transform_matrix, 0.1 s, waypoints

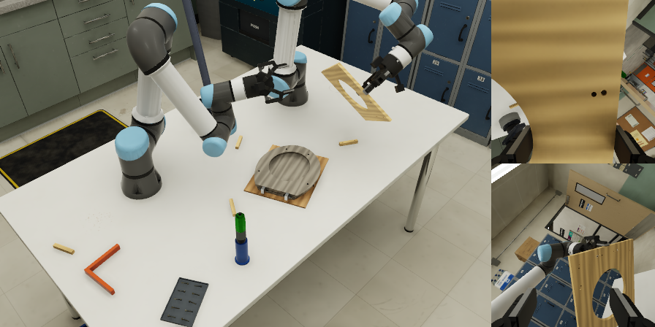R 353 50 380, 59 79 16, 46 -17 -87, 76. L 529 259 312, -22 -82 -53, 63 -53 57, 79. Camera 1286 -1002 1202, -56 51 -65, 69 72 -3
right matrix: 0.665 0.458 0.590 0.353 -0.587 -0.169 0.792 0.050 0.462 -0.873 0.157 0.380; gripper: 0.076
left matrix: 0.748 0.627 -0.216 0.529 0.211 -0.534 -0.818 0.259 -0.629 0.567 -0.533 0.312; gripper: 0.079

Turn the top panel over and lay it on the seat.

right matrix: 0.657 0.475 0.585 0.368 -0.598 -0.144 0.788 0.075 0.458 -0.868 0.190 0.386
left matrix: 0.694 0.644 -0.323 0.537 0.118 -0.544 -0.831 0.207 -0.710 0.538 -0.453 0.331; gripper: 0.067
